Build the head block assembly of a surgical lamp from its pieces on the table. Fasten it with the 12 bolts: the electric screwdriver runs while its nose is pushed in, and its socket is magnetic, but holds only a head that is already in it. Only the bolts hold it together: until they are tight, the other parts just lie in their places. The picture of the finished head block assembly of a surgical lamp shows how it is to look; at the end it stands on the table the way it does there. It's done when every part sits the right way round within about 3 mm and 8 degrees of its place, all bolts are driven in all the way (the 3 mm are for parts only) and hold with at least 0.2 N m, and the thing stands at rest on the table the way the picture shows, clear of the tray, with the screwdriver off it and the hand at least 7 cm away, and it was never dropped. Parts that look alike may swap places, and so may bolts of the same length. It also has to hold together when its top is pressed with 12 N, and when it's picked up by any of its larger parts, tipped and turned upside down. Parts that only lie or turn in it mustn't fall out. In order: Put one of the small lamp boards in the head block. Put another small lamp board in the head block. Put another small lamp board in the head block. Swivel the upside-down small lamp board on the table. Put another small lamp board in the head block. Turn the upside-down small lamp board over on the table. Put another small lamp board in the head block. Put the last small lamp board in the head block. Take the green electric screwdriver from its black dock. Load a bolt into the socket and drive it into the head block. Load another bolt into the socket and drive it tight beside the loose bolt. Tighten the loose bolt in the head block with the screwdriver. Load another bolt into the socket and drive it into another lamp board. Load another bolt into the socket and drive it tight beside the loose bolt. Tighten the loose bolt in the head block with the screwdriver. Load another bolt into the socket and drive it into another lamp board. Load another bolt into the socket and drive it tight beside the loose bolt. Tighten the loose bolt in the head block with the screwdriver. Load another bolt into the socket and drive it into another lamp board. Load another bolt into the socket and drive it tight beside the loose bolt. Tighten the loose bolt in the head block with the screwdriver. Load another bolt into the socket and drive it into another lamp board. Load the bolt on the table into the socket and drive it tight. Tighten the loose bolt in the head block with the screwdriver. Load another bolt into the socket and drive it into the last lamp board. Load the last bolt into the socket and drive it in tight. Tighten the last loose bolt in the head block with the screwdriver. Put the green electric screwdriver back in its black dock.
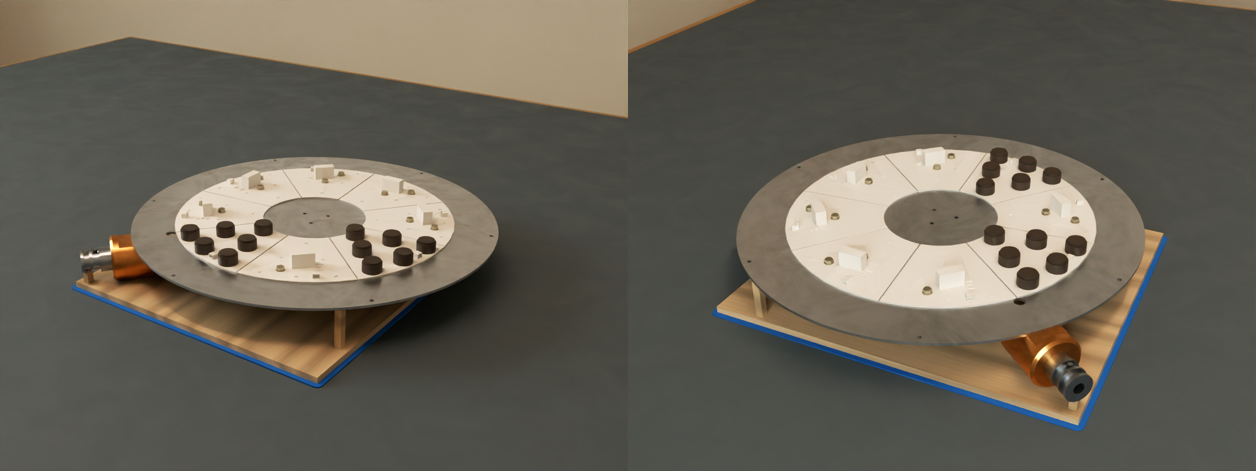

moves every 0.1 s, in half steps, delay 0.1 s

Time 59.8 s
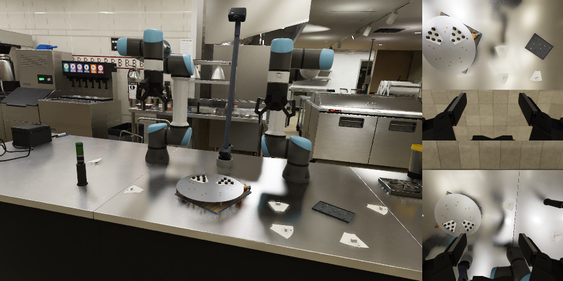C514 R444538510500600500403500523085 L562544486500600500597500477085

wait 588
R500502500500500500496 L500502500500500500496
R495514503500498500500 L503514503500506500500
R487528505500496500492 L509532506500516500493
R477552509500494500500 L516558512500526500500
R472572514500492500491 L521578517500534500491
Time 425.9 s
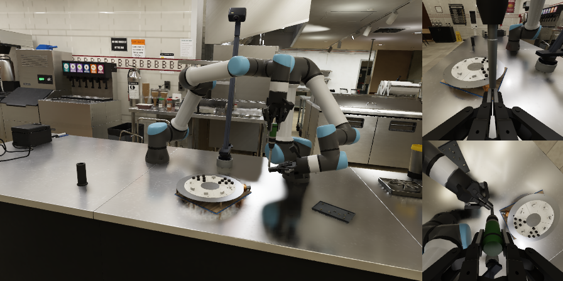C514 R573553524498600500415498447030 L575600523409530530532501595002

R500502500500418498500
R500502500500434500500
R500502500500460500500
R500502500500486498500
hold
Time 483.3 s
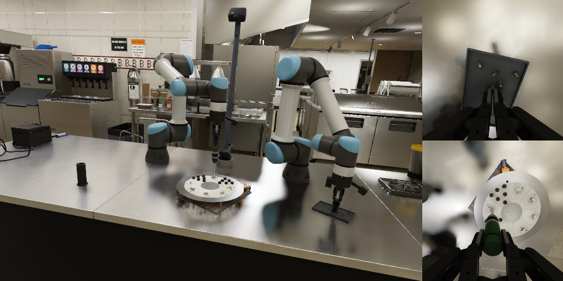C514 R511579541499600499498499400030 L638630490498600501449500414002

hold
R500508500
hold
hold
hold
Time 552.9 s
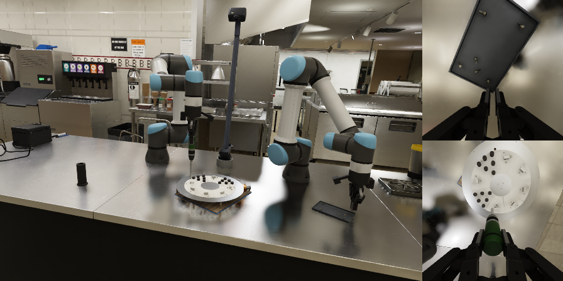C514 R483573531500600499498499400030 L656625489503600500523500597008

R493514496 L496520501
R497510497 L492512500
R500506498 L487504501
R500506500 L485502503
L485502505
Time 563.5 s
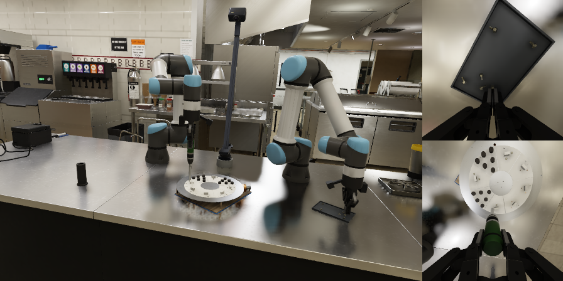C514 R482578530500600499498499400030 L649630488503600500518500598001

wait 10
R500502500 L500498500
R500504500 L500484500
R500506500 L495464503
R500510500 L484442509503500507500
R500510500 L467436517506502520500
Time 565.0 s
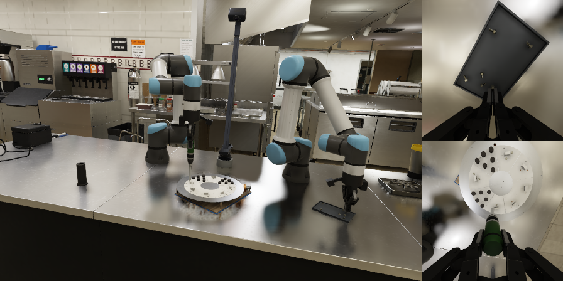C514 R482578530500600499498499400030 L649626488503600499518500598002

R500510500 L440446530513504536500
R500510500 L420466540517504545500
L413474542518504549500
R500508498 L411476544517506553500
L412474544515506554500
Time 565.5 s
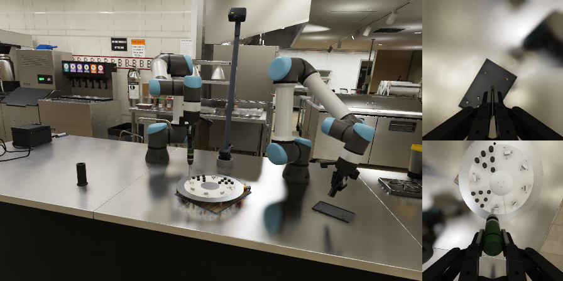C514 R482579530500600499498499400030 L630613498469594511523496597002

L412474544515504552500
L412474544515504552500
L412476544515504554500
L415474543515504554500
L413472542515504554500
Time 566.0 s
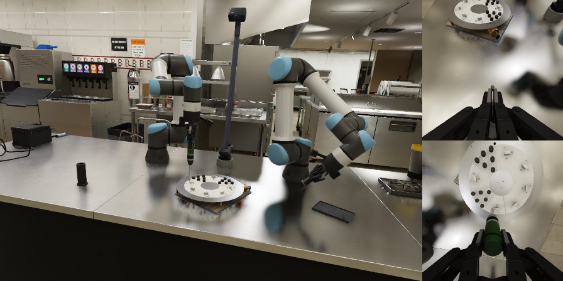C514 R482579530500600499498499400030 L605606510430567524529497596002

L415472541513502552500
L418476539512502550500
R500508500 L422480536509500541500
L430486532508500528500
L446494523505500515500
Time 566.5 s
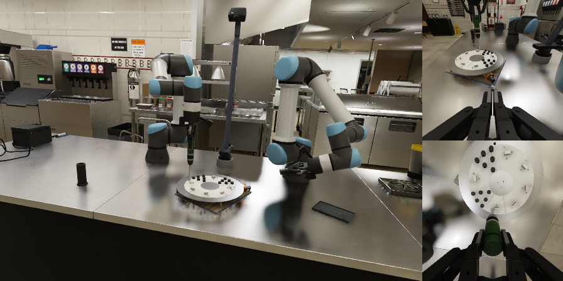C514 R482579530500600499498499400030 L583600520410531530532500595002

L466498513
R500508500 L480500508
L487502505
hold
hold
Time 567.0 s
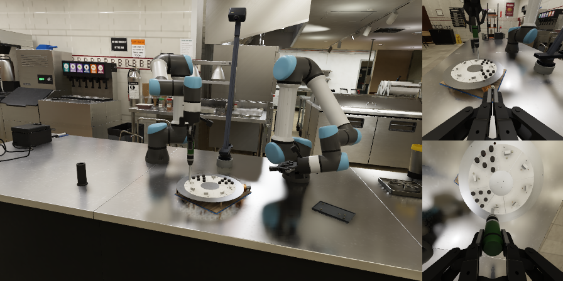C514 R482579530500600499498499400030 L575600523409527531532500595002

hold
hold
hold
hold
R498508500
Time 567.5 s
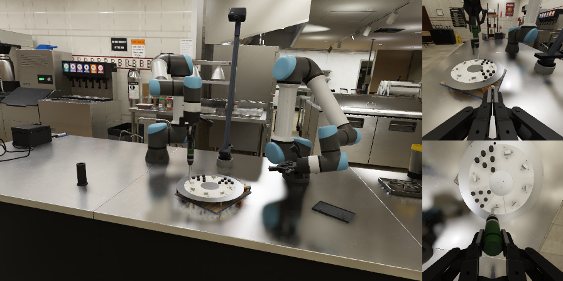C514 R482579530500600499498499400030 L576600523409527531532500595002

hold
R500508500
hold
hold
hold
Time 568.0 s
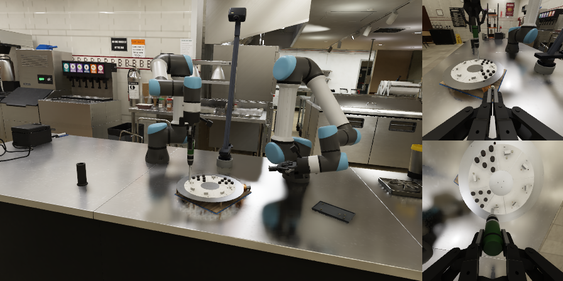C514 R482579530500600499498499400030 L576600523409527531532500595002

hold
R500508500
hold
hold
hold
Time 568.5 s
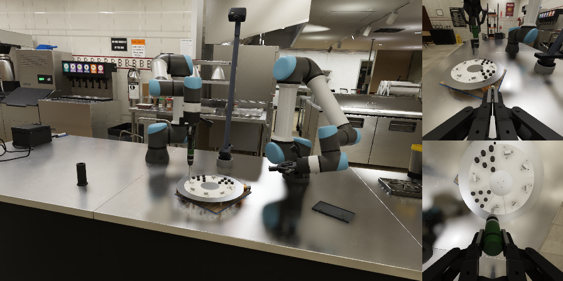C514 R482579530500600499498499400030 L576600523409527531532500595002

hold
hold
hold
hold
hold
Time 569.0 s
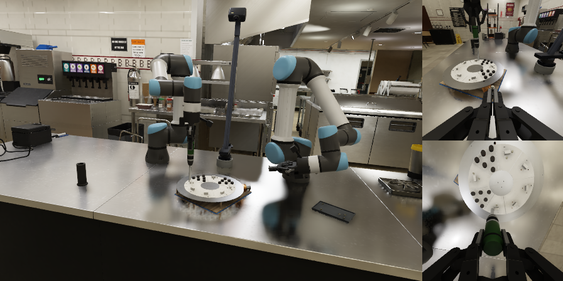C514 R482579530500600499498499400030 L576600523409527531532500595002

R500498500
R500484500
R503476495
R511472486
R519480480
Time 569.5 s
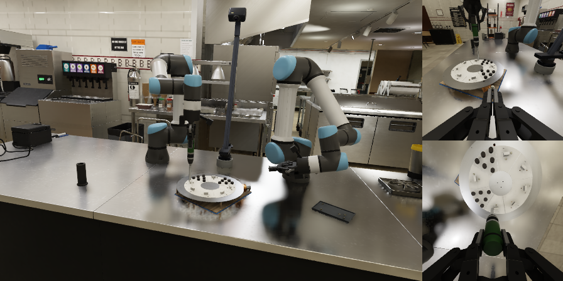C514 R482576529500600499498499400030 L576600523409527531532500595002

R519492478
R514506483
R508512493
R502514498
R500512500
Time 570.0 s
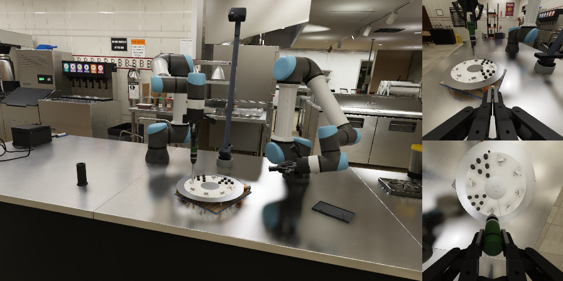C514 R486576525500600499498499400030 L576600523409527531532500595002

R500510502
R500508500
R500512500
R500512500
R502512502
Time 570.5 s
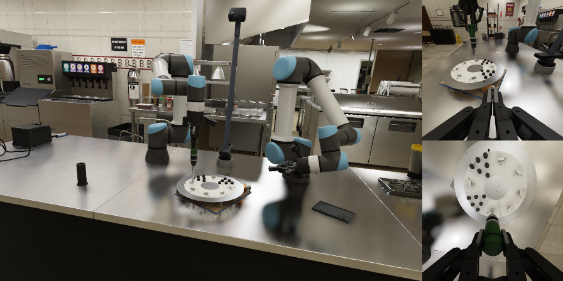C514 R486578525499600499498499400030 L576600523409527531532500595002

hold
R502512500
hold
hold
hold
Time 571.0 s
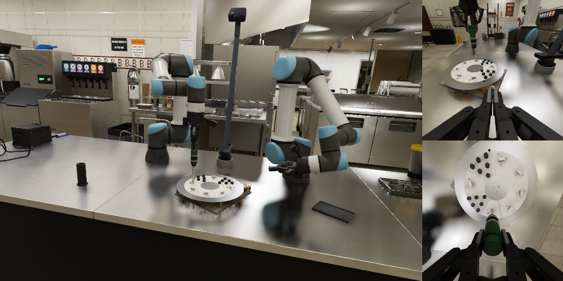C514 R486579525500600499498499400030 L576600523409527531532500595002

hold
hold
R500508498
hold
hold
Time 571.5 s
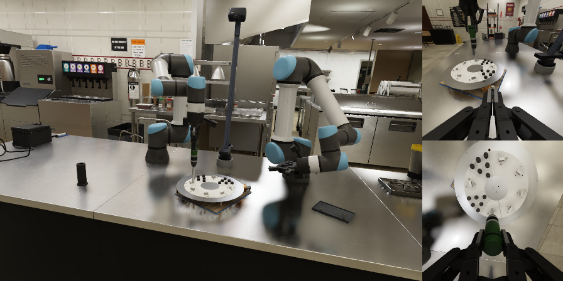C514 R486579525500600499498499400030 L576600523409527531532500595002

hold
hold
hold
R500508502
hold
